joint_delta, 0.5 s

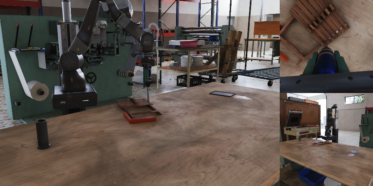R joints -70 35 95 -9 49 22, 300 401 158, 11 -2 -99, -80 59 -11, 36. Torso joints 439. Base. Camera 1676 -71 420, -93 29 -23, 30 95 -1

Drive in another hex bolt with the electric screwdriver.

R532507475558521429490 B500500500
